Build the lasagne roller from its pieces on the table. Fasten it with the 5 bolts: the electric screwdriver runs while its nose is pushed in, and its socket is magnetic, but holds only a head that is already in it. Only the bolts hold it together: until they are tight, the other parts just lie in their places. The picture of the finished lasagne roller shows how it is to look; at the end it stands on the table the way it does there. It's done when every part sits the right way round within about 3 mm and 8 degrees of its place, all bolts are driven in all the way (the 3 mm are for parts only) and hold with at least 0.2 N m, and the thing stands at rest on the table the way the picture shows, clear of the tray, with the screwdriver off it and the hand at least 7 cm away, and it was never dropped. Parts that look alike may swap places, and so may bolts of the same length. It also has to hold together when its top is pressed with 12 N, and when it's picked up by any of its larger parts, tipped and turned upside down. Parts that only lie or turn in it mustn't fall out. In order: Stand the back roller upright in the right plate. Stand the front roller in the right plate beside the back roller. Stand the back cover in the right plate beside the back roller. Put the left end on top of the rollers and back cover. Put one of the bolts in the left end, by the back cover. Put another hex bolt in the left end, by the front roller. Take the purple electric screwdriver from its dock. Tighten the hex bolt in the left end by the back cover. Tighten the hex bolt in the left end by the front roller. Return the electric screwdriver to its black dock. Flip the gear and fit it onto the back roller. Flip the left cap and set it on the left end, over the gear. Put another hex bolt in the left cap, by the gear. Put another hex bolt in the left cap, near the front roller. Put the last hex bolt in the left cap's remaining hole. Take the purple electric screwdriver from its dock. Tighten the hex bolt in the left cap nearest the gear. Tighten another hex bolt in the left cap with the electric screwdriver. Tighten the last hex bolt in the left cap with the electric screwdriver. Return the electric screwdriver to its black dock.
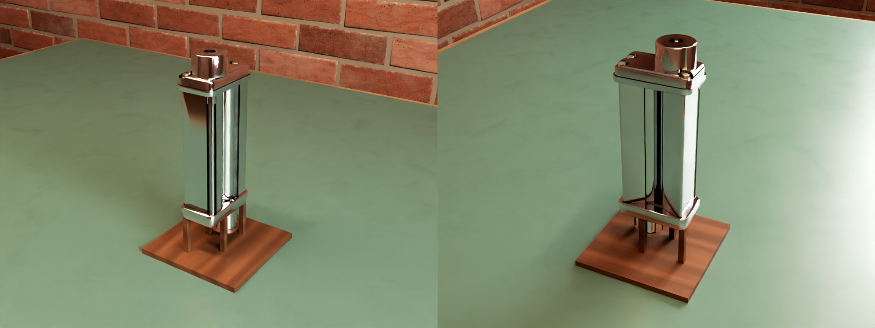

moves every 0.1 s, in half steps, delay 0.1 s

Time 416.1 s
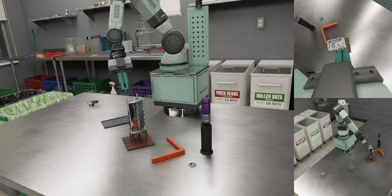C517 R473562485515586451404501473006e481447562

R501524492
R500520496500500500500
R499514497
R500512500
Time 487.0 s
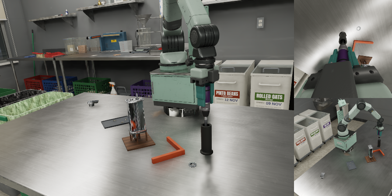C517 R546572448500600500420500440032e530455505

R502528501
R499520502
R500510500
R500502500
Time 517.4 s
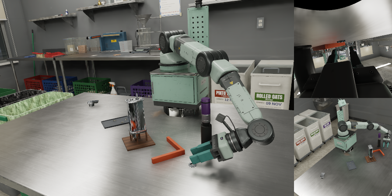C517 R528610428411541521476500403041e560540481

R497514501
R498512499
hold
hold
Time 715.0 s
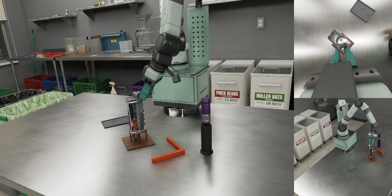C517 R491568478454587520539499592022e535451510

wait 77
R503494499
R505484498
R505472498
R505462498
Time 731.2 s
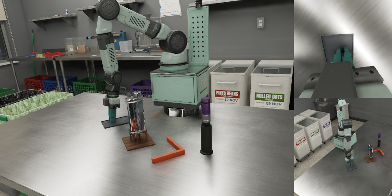C517 R444617541486599493453500588012e457477539

hold
hold
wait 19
R498488499
R497474497497500501500
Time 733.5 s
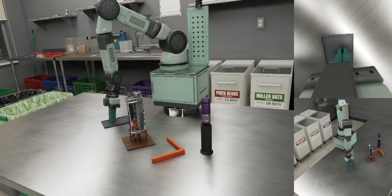C517 R444617541486599493453500588006e457477539

R500458485491494505500
R505450469483486508500
R508442447472478514500
R509438430462472520500
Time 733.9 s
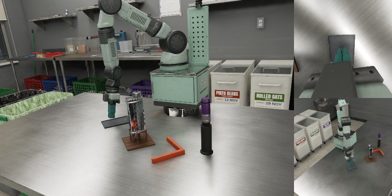C517 R444609538484598486449504586006e460470544

R506436413455468524500
R498438405455466524500
R490436399455464524500
R489436397455464522500
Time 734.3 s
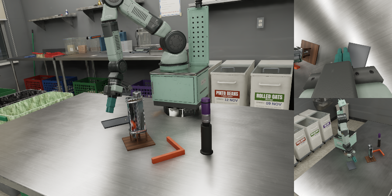C517 R445596521476586455430517570006e463464552

R500434406453466521500
R519434423455468522500
R547434440455468522500
R572432451455466524500
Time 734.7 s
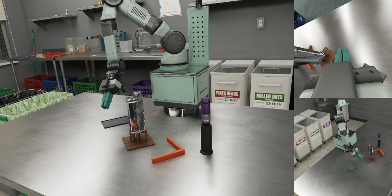C517 R446583502478564426413522544006e461465558

R583428456453464523500
R581428455453464523500
R571432453455466522500
R561436451458468521500
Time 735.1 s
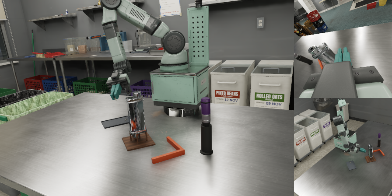C517 R461568492491534406402516515006e458468562

R546448457464474517500
R538460464472478514500
R527482468480486511500
R517504472489492506500
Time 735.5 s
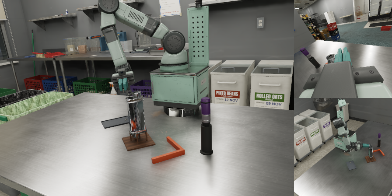C517 R471557483507509401400504493006e455473561

R510518478495496502500
R505522483
R503520488
R501516494
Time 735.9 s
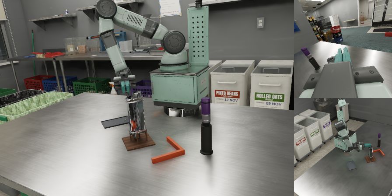C517 R474559478511503401401501489006e452479557

R500512500
R499510502
hold
hold
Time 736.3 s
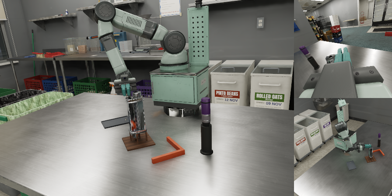C517 R474562478511504401401501489006e450482556

R500502500
hold
hold
hold
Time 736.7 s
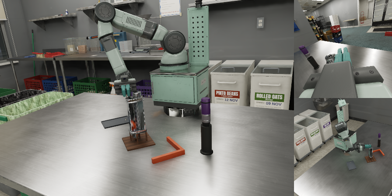C517 R474562478511504401401501489006e450483556

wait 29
R501504498
hold
R500504500
R500502500499500502500
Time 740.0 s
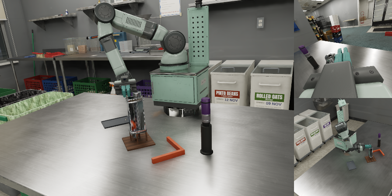C517 R474563478511504401401501489006e450483556

R502500501
hold
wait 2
R497500501
R498502499
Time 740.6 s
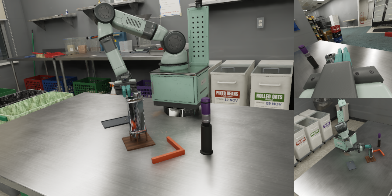C517 R474563478511503401401500489006e450484556

hold
hold
hold
R502502501
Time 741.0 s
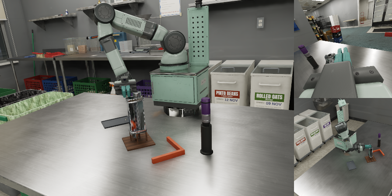C517 R474563478511503401401500489006e450484556

hold
R500504500
R500506500
R500506500
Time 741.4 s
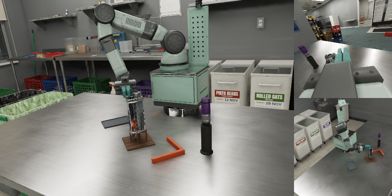C517 R474564478511503401401500489006e449484556

R500504500
hold
R500502500
hold
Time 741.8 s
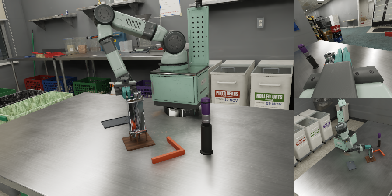C517 R474564478511503401401500489006e449485555

hold
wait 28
R500502500500500500514
R500502500500500500504
hold
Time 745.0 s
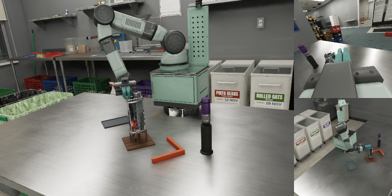C517 R474564478511503401401500489006e449486556

R500502500
hold
hold
hold
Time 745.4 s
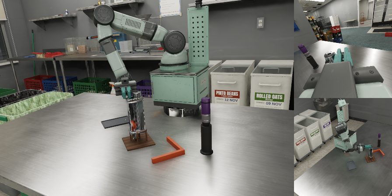C517 R474564478511503401401500489010e449486556

hold
hold
hold
hold
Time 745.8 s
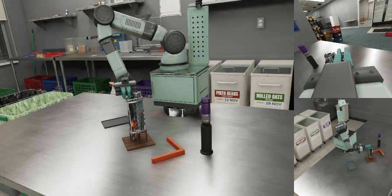C517 R474564478511503401401500489010e449486556

hold
hold
hold
hold
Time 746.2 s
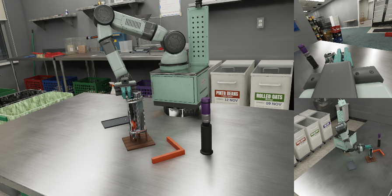C517 R474564478511503401401500489010e449486556

hold
hold
hold
hold
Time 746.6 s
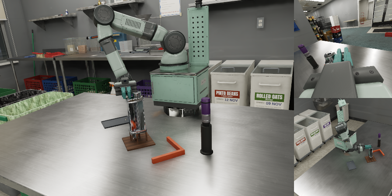C517 R474564478511503401401500489010e449486556

hold
hold
hold
hold
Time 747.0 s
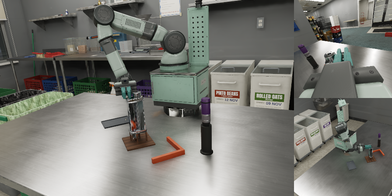C517 R474564478511503401401500489010e449486556

hold
hold
hold
hold
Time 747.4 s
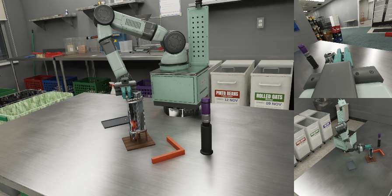C517 R474564478511503401401500489010e449486556

hold
hold
hold
hold
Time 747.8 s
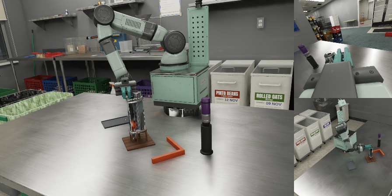C517 R474564478511503401401500489010e449486556

hold
hold
hold
hold
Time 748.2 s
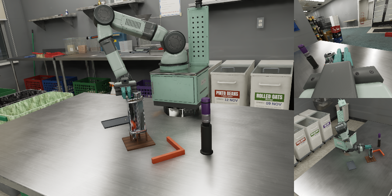C517 R474564478511503401401500489010e449486556

hold
hold
hold
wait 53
R499496502
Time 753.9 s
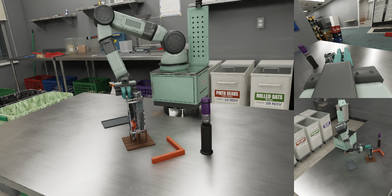C517 R474564478511503401401500489010e449486556

R499486506
R499474513
R497466521503500499500
R495474531504500500500
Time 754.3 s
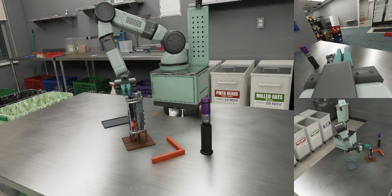C517 R474561479511503401401500489010e450483557

R494496539507502499500
R492522547511506500504
R488542561518508499500
R487556573522510499500
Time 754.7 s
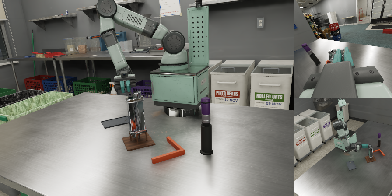C517 R473561488508510401400501492014e453477562

R482566584527512499497
R483570587529512500500
R483568589529512500500
R483566589529512500500
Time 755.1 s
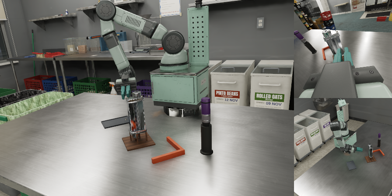C517 R469575506500528404400503501011e451479569

R483566589529510500500
R483566589529512500500
R483564587529512500500
R481562586527512499500
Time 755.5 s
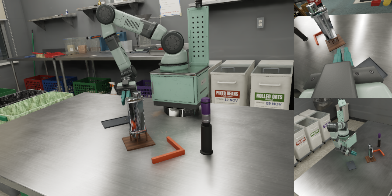C517 R466589524492547412401502510011e451482576

R482558580525510498500
R486554570522510499500
R488546552518506499500
R491544531512504499500
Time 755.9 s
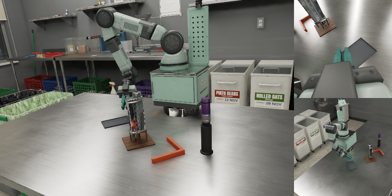C517 R463600540487561422402501517011e450485581

R493546510506502501500
R497540497504502502500
R499532493
R500522496e491524490
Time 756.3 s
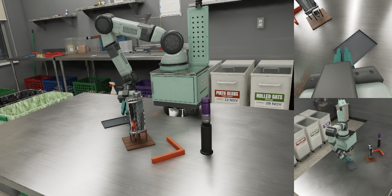C517 R461609542485564425402500519011e447493582

R501516498
R500510500
hold
hold
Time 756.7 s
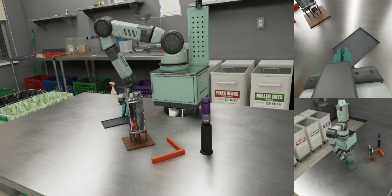C517 R461612542485564425402500519011e445497581

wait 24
R500504500
R500506500
R500508500500502500500
R499506502
